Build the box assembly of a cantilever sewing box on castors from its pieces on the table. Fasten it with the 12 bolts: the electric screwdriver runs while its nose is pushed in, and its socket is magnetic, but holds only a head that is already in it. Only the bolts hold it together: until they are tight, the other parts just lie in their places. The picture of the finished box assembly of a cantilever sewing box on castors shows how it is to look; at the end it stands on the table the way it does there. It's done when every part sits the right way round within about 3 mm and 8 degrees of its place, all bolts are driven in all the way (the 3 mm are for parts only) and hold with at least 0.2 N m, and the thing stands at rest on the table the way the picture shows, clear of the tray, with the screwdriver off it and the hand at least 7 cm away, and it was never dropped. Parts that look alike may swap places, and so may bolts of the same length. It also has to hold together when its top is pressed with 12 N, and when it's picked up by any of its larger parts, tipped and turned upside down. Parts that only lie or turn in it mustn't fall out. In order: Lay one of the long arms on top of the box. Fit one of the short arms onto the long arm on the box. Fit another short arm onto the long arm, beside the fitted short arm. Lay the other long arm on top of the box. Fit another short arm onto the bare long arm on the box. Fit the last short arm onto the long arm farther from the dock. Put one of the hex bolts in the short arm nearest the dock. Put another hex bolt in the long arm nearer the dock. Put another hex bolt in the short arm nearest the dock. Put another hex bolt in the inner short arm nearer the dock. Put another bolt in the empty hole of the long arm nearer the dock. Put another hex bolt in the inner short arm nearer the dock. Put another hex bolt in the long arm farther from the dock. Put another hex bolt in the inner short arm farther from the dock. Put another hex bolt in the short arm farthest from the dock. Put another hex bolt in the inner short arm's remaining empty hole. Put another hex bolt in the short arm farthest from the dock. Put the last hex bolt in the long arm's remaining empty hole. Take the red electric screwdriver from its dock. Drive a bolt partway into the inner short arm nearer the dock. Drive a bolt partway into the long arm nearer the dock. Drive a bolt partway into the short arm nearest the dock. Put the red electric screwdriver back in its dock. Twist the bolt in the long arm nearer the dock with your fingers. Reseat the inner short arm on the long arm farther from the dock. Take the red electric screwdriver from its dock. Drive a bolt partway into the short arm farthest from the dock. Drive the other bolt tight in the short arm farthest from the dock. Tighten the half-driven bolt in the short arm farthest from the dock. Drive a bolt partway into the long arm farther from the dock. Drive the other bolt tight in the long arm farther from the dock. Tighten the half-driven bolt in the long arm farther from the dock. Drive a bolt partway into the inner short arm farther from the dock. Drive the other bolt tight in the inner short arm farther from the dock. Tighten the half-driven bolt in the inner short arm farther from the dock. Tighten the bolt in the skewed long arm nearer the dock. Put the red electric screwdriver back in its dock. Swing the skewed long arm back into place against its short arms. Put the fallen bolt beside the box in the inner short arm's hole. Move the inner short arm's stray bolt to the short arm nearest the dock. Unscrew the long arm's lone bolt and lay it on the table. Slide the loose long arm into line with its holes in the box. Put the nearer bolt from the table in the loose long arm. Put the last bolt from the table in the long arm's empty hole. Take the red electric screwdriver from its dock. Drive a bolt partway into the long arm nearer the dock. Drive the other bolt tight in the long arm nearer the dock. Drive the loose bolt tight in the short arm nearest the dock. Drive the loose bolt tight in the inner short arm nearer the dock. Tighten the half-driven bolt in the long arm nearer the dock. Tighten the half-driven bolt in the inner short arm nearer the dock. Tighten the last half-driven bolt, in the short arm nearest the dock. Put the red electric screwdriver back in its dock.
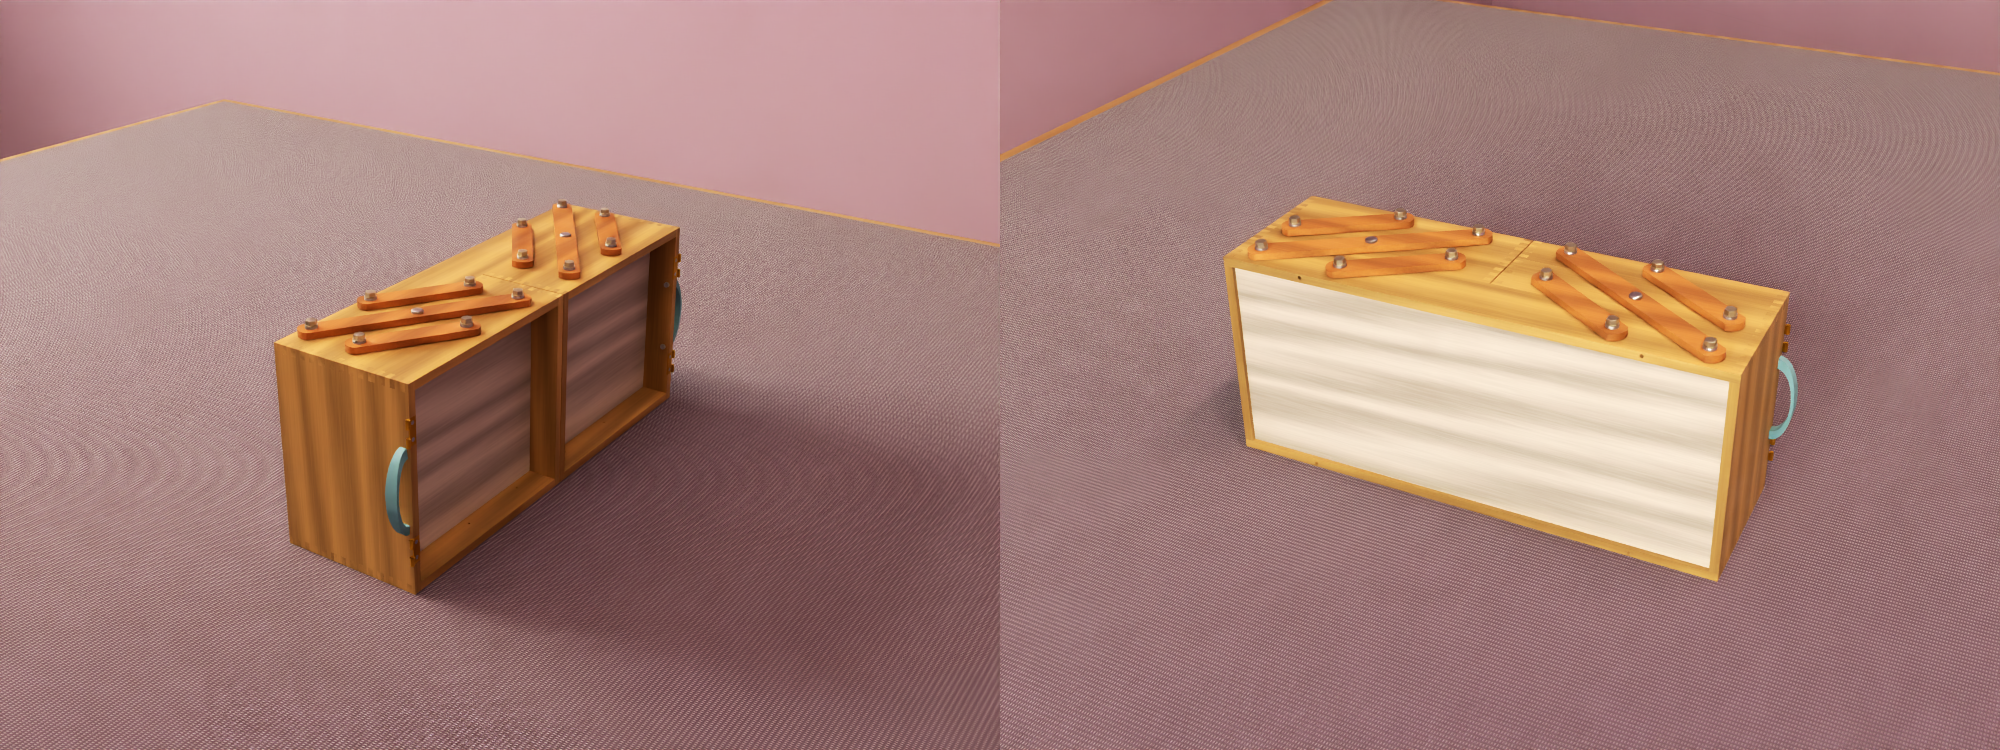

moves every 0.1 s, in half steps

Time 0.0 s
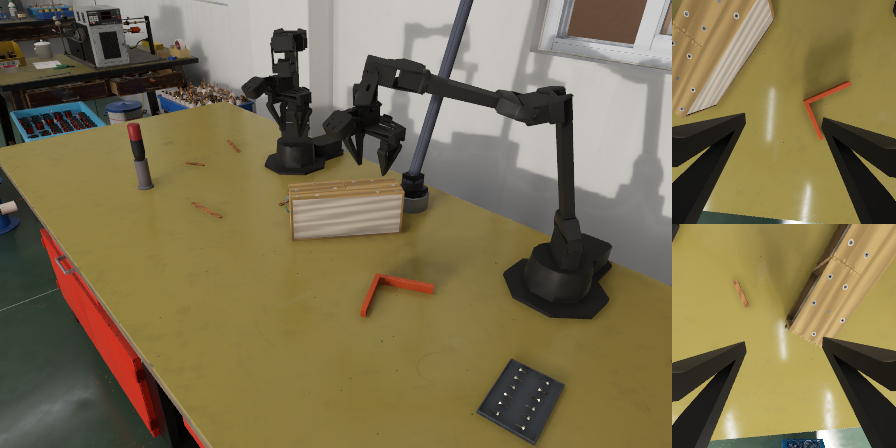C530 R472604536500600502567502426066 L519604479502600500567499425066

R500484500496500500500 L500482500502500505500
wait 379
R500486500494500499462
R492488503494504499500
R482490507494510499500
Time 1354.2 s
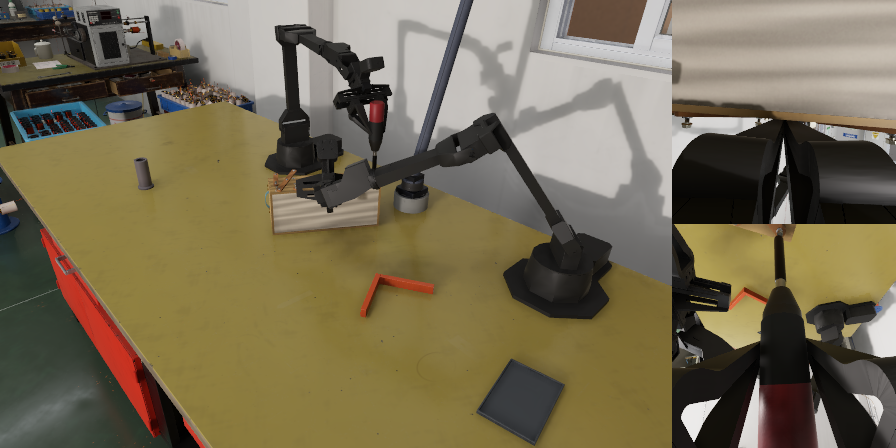C530 R526601527534568436586506551035 L498639531497540592400497498000

R513452495
R512458497494498495500
hold
hold
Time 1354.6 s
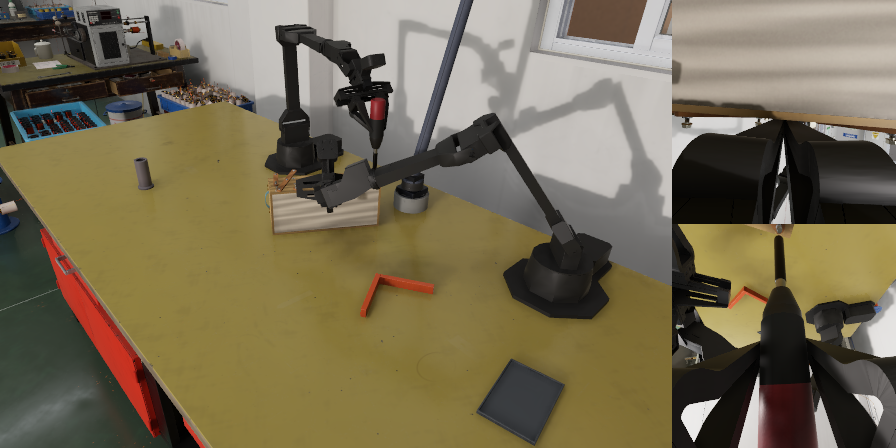C530 R527599527534569436586505551035 L498639531497540592400497498000

hold
hold
hold
hold
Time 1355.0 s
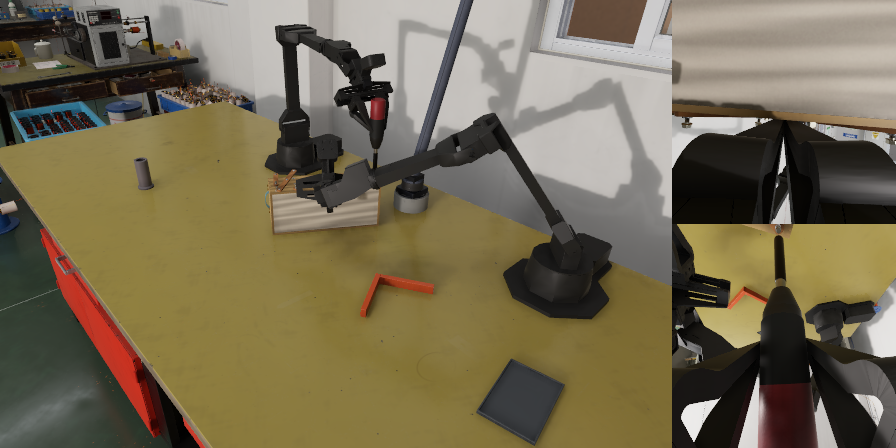C530 R527599527534569436586505551035 L498639531497540592400497498000

hold
hold
hold
hold
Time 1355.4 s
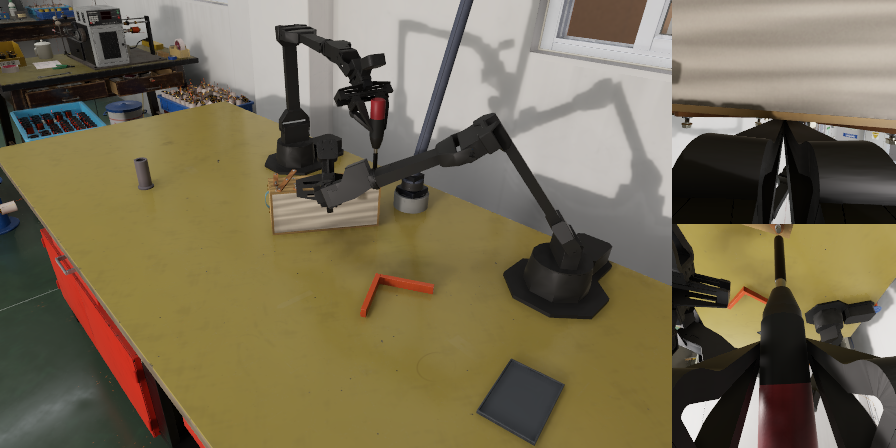C530 R527599527534569436586505551035 L498639531497540592400497498000

hold
hold
hold
hold
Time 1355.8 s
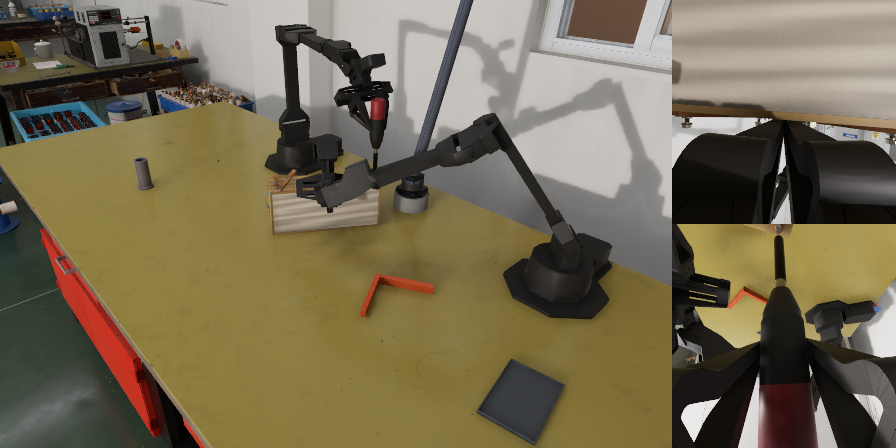C530 R527599527534569436586505551035 L498639531497540592400497498000

hold
hold
hold
hold
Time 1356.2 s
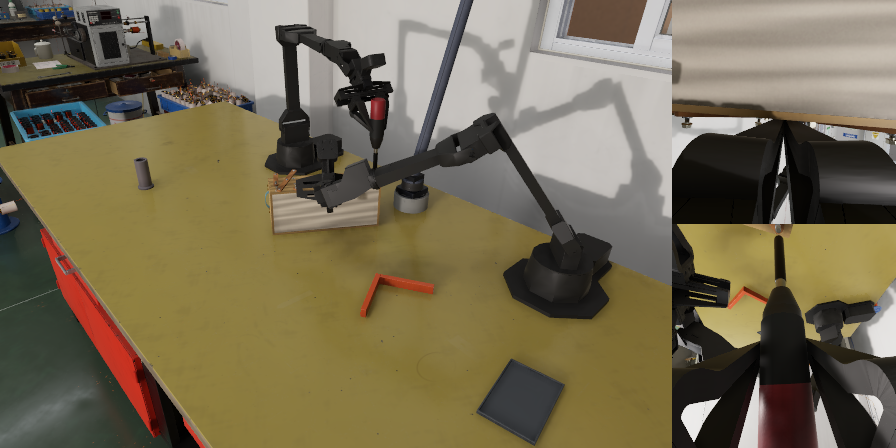C530 R527599527534569436586505551035 L498639531497540592400497498000

hold
hold
hold
hold
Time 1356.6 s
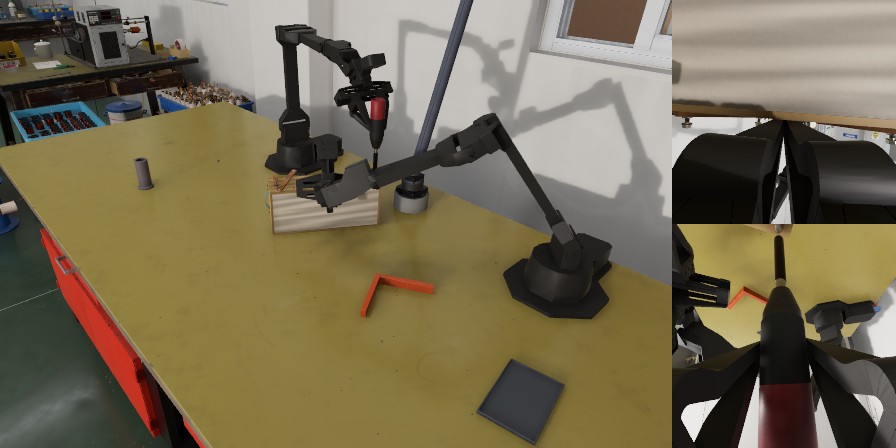C530 R527599527534569436586505551035 L498639531497540592400497498000

hold
hold
hold
hold
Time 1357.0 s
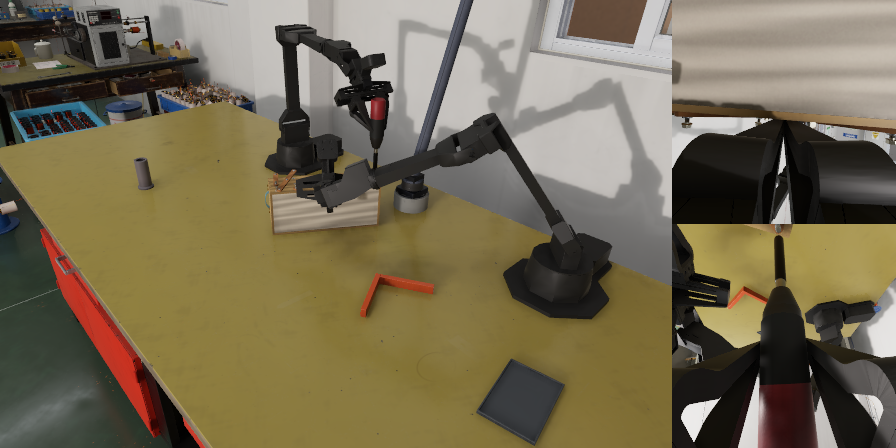C530 R527599527534569436586505551035 L498639531497540592400497498000

hold
hold
hold
hold
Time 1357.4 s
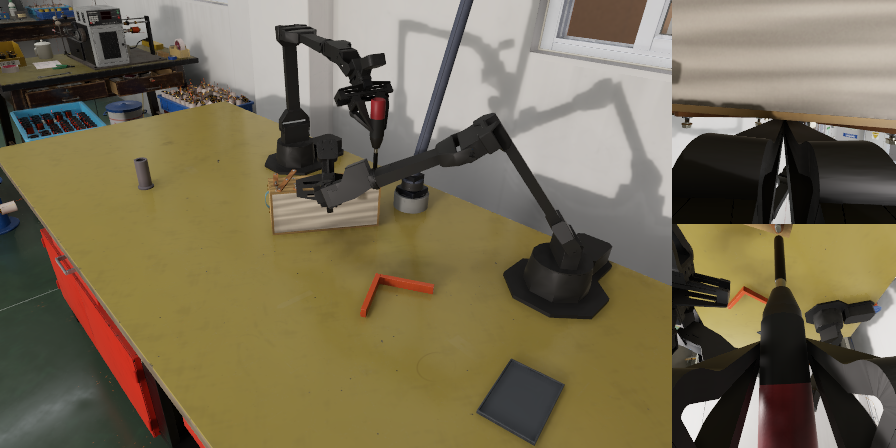C530 R527599527534569436586505551035 L498639531497540592400497498000

hold
hold
hold
hold
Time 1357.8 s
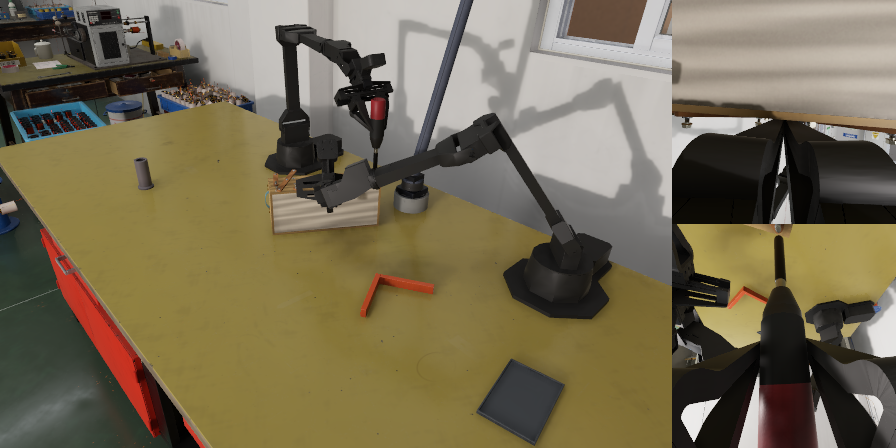C530 R527599527534569436586505551035 L498639531497540592400497498000

hold
hold
hold
hold
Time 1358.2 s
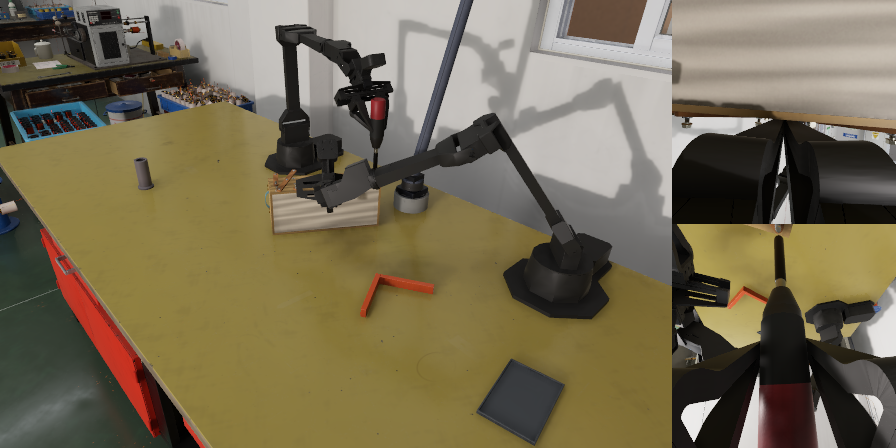C530 R527599527534569436586505551035 L498639531497540592400497498000

hold
hold
hold
hold
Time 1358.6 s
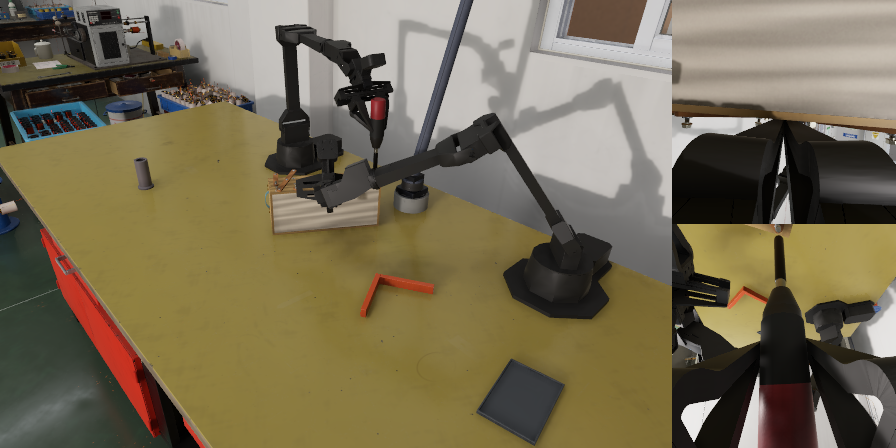C530 R527599527534569436586505551035 L498639531497540592400497498000

hold
hold
hold
hold
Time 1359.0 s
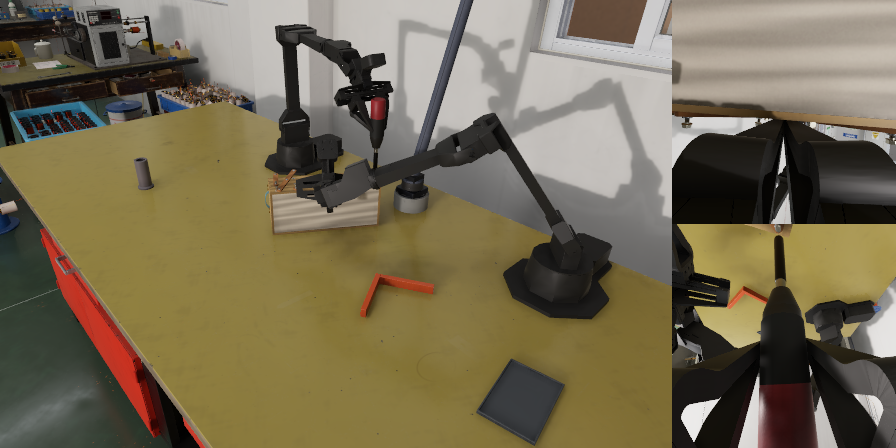C530 R527599527534569436586505551035 L498639531497540592400497498000

hold
hold
hold
R507462499
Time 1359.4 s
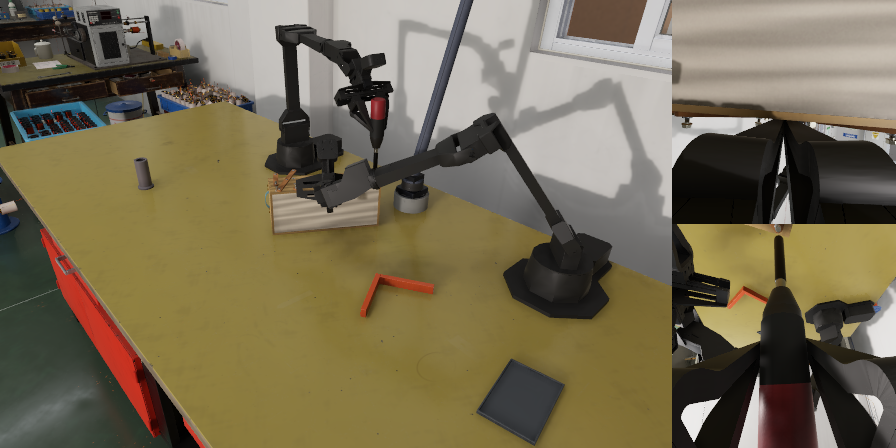C530 R527599527534569436586505551035 L498639531497540592400497498000

R499462502
R493460506489500495500
R490462507
R490464507
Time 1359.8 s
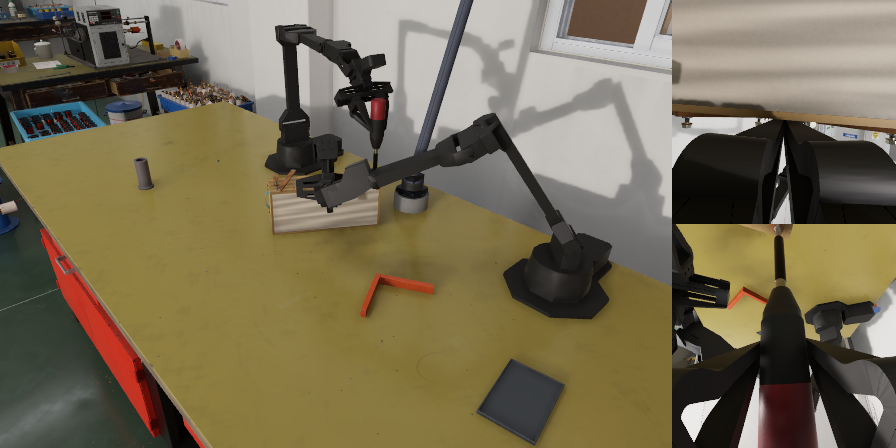C530 R527600527534569437585505552035 L498639531497540592400497498000

R491462505
R493464501
R493464501
hold
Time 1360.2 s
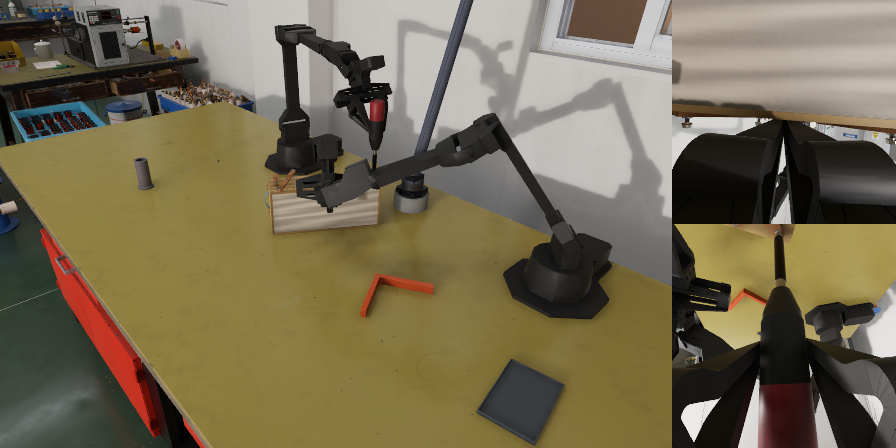C530 R526601528534569436585505552035 L498639531497540592400497498000

R494462499
R494462499
R494464499
hold
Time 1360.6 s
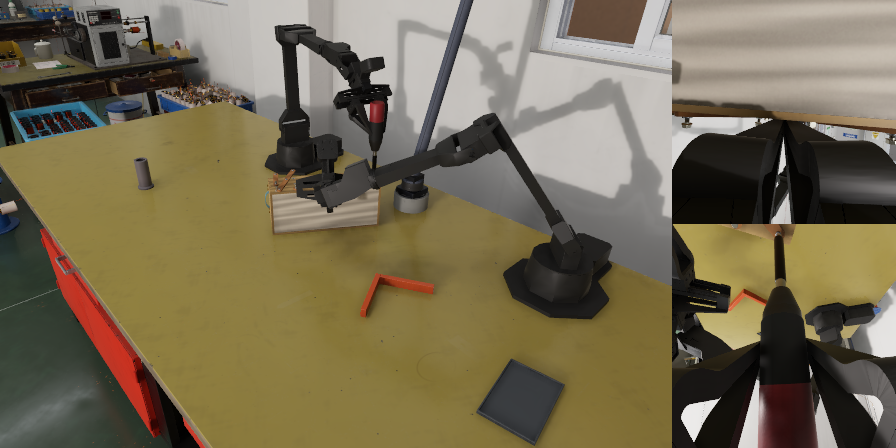C530 R526601528534569436585505552035 L498639531497540592400497498000

R493464501
hold
hold
hold
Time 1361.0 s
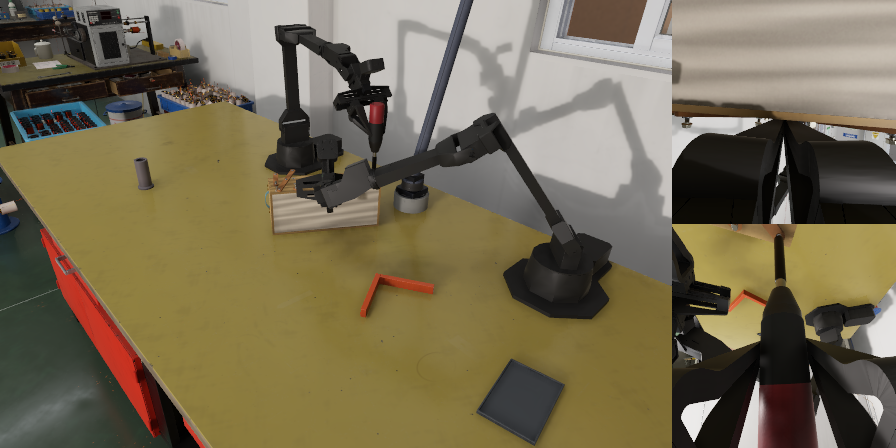C530 R526602528534569436585505552035 L498639531497540592400497498000

hold
hold
hold
hold
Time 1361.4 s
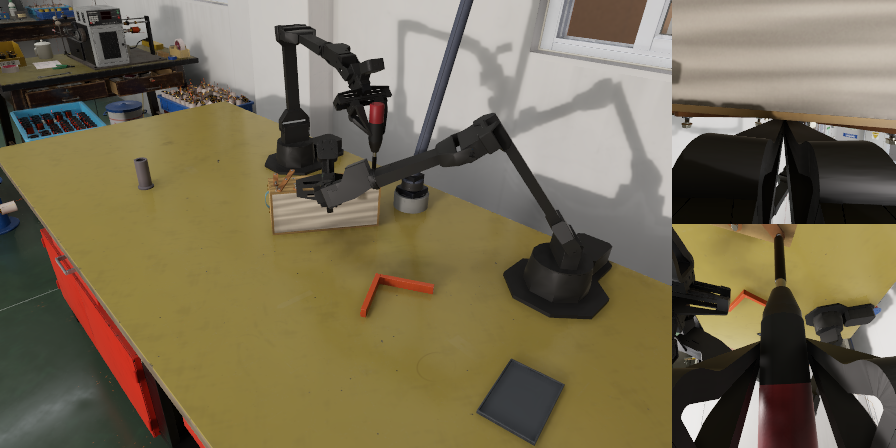C530 R526602528534569436585505552035 L498639531497540592400497498000

hold
hold
R495462496
R497468492491502496500
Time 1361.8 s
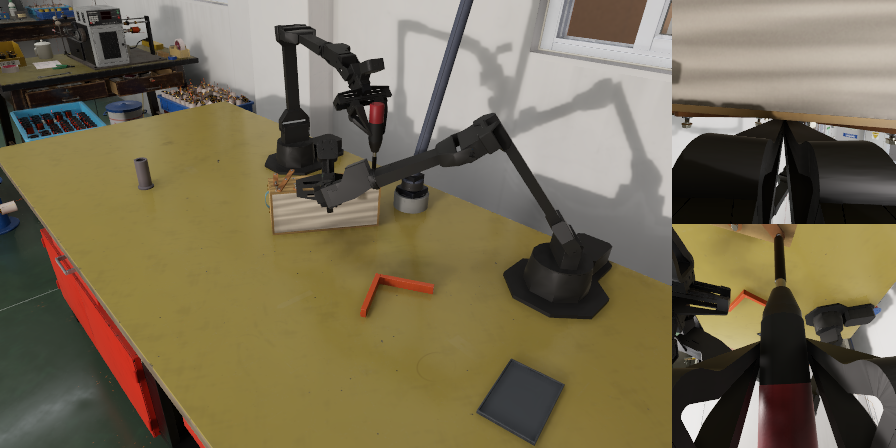C530 R526602528534569436585505552035 L498639531497540592400497498000

R497470488
R497470488
R497470488494502495500
R497470488
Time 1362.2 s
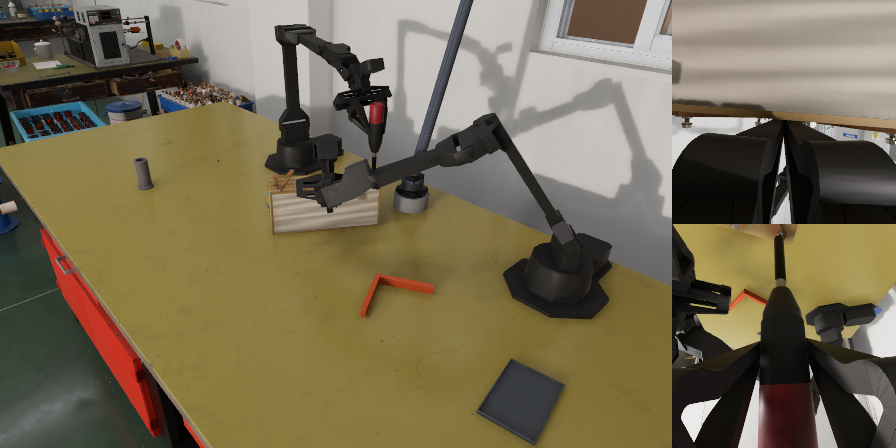C530 R526602527534569436585506552035 L498639531497540592400497498000

hold
R497470488
R498472490
R502478495495500498500
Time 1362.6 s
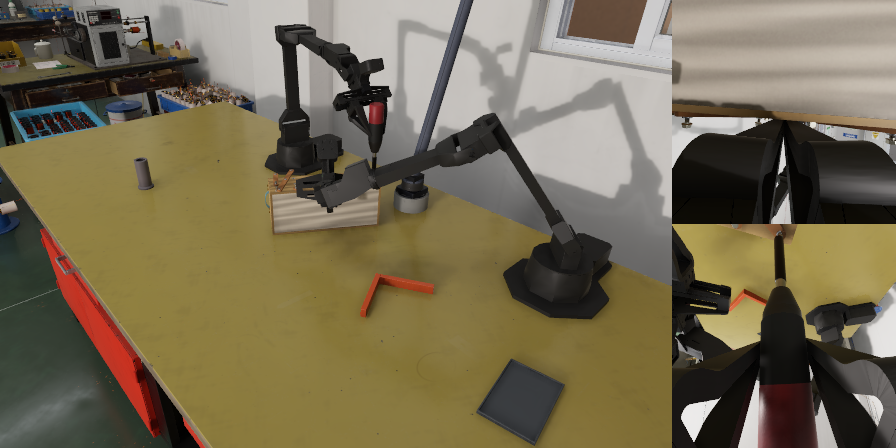C530 R526602527534569436586505551035 L498639531497540592400497498000

R502480496
R498480495
R495480491495502498500
hold
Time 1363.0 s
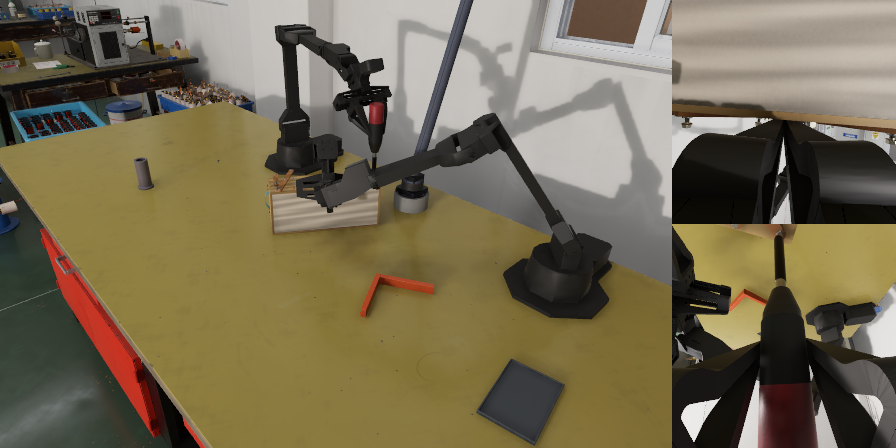C530 R526602527534569436586505551035 L498639531497540592400497498000

R498480495
R502480496495500498500
R504480500
R506480501495498498500
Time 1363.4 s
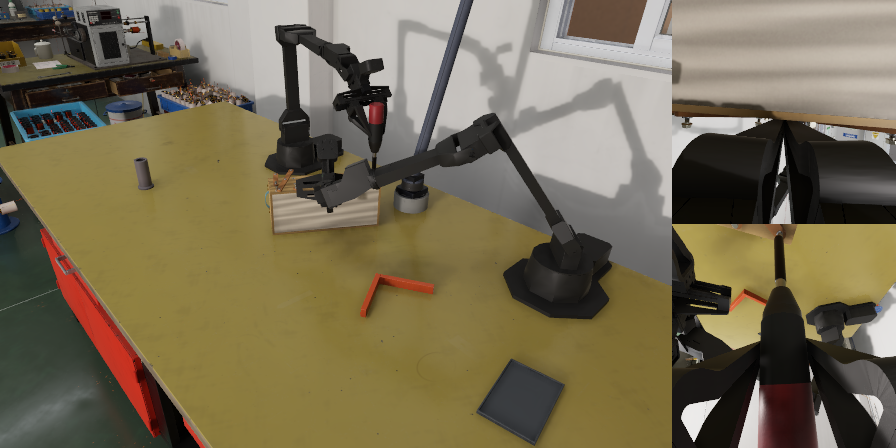C530 R526602527534569436586505551035 L498639531497540592400497498000

hold
hold
R503480497
R498480495495500498500
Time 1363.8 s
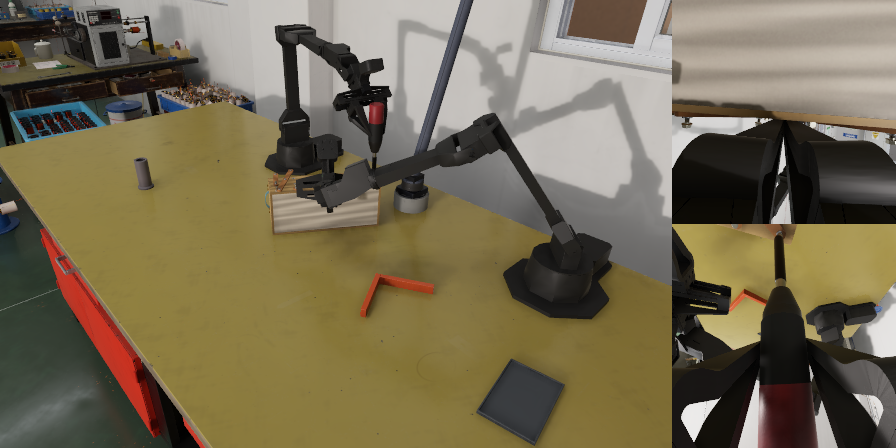C530 R526602527534569436586505551035 L498639531497540592400497498000

R496480494
hold
hold
hold
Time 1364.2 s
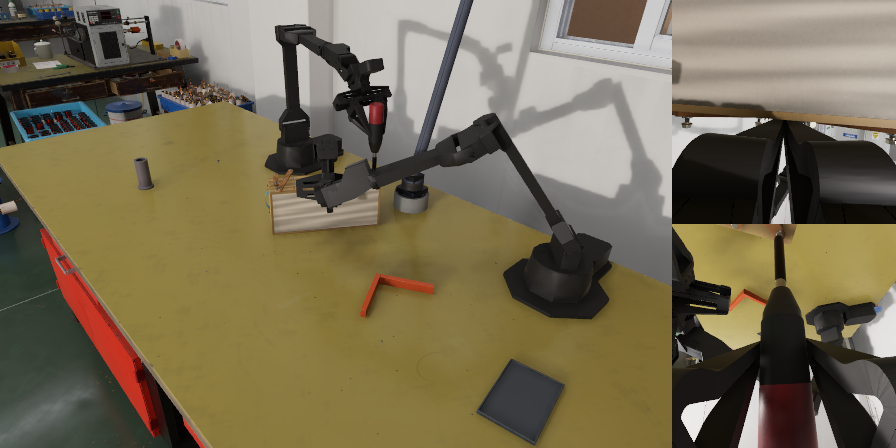C530 R526602527534569436586505551035 L498639531497540592400497498000

hold
hold
hold
hold
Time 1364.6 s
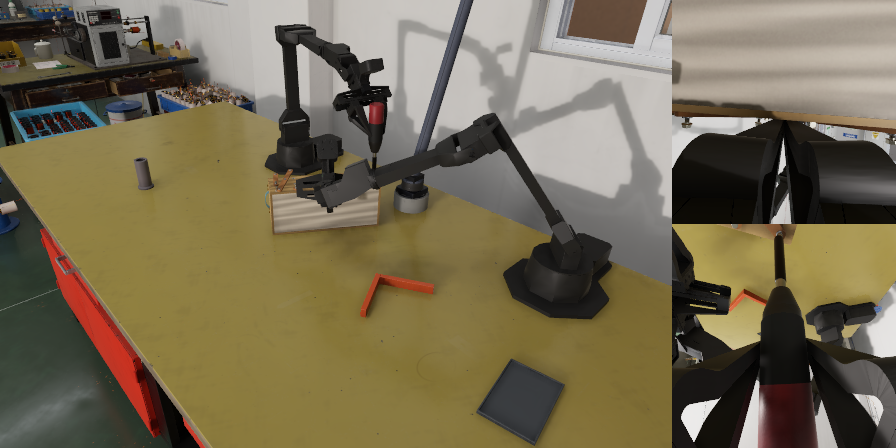C530 R526602527535569436586505551035 L498639531497540592400497498000

hold
hold
hold
hold
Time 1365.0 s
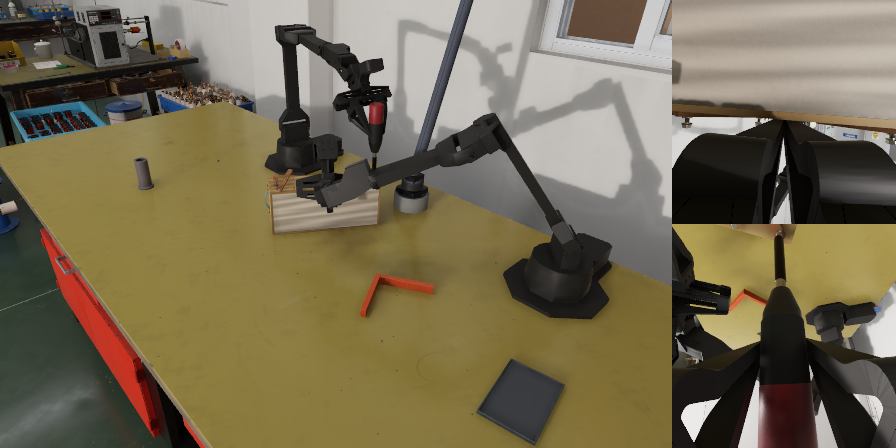C530 R526602527535569436586505551035 L498639531497540592400497498000

hold
hold
hold
R495480496
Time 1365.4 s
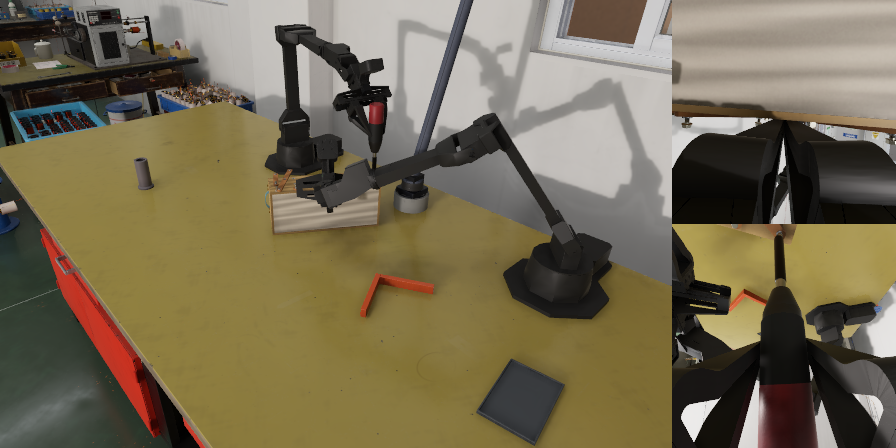C530 R526602527535569436586505551035 L498639531497540592400497498000

R493480497495502498500
R489476500
R488472501
R490476498
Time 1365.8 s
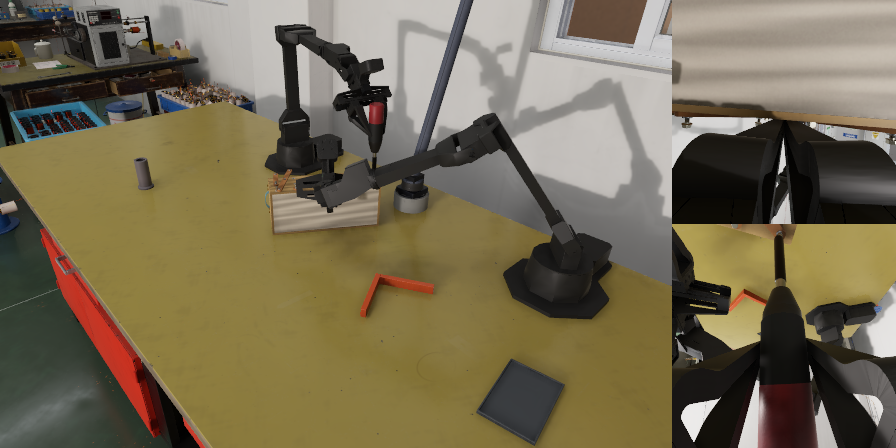C530 R526602527534569436586505551035 L498639531497540592400497498000

R492480494
hold
hold
R494476499
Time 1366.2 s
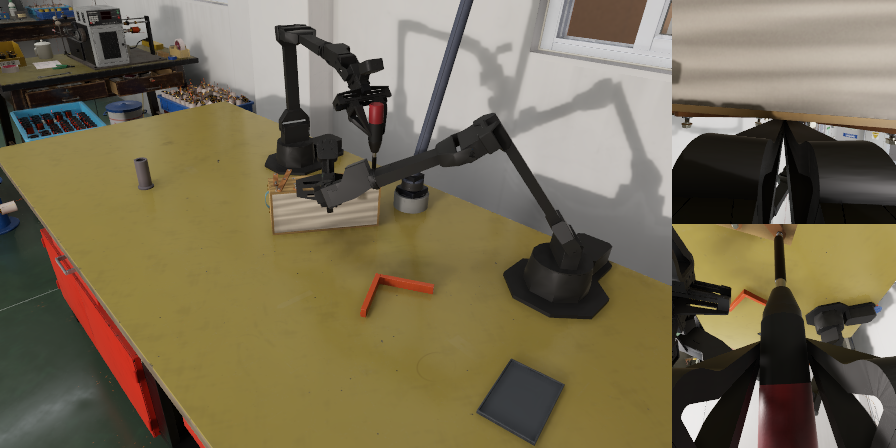C530 R526602527534569436586505551035 L498639531497540592400497498000

R496472505493500497500
R497470507
R499470508
R504472502
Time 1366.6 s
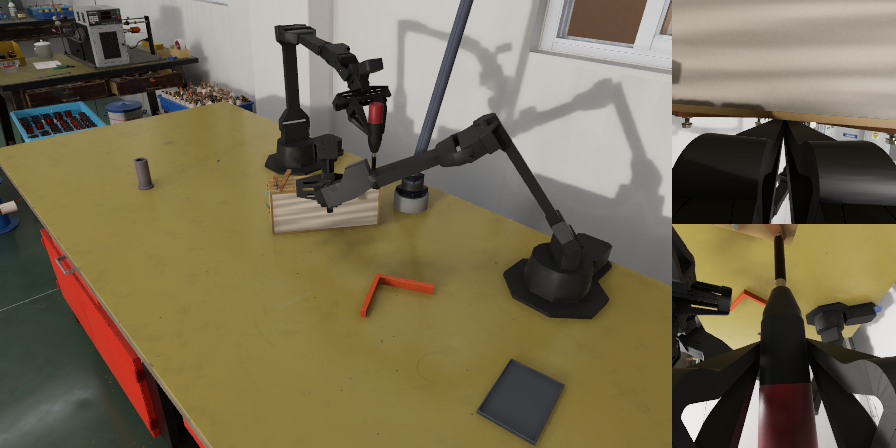C530 R526602527534569436586505551035 L498639531497540592400497498000

R506474496
hold
R507474494
R504474491
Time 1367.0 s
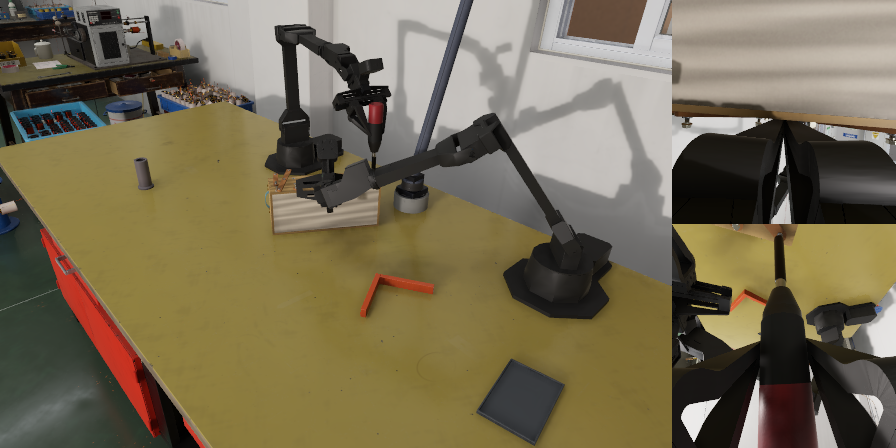C530 R526602527534569436586505551035 L498639531497540592400497498000

R500474489
R499474488494502495500
R496474489
R492472492
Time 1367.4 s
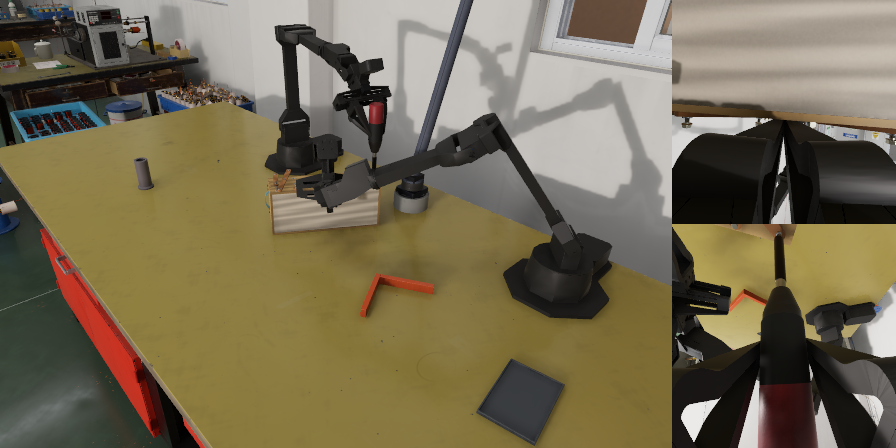C530 R526602527535569436586505551035 L498639531497540592400497498000

R490470498
R495470502493502497500
R498470504493500497500
R501474503495500498500
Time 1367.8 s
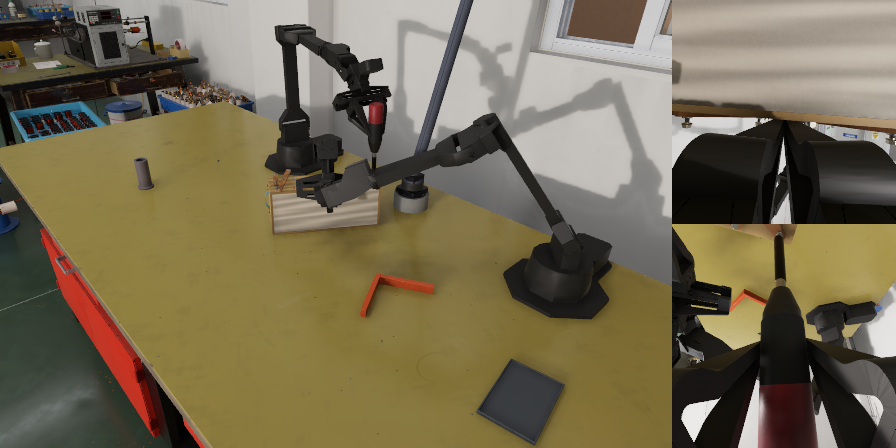C530 R526602527534569436586504551035 L498639531497540592400497498000

R503480499
hold
hold
hold
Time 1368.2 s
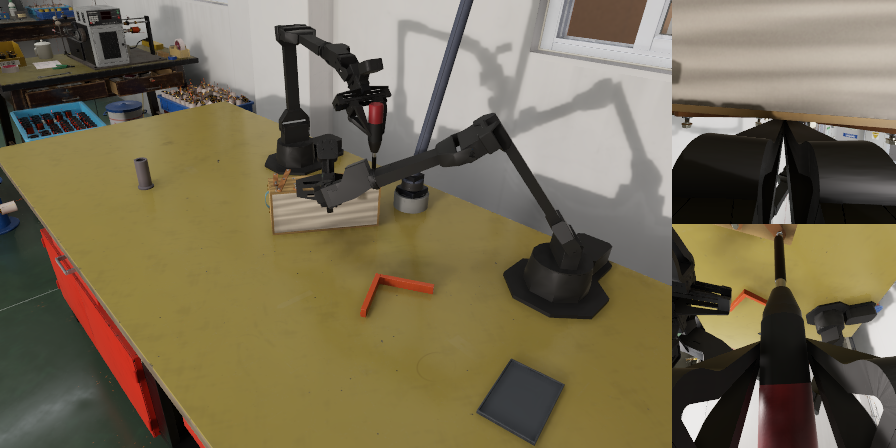C530 R526602527534569436586504551035 L498639531497540592400497498000

hold
hold
hold
hold
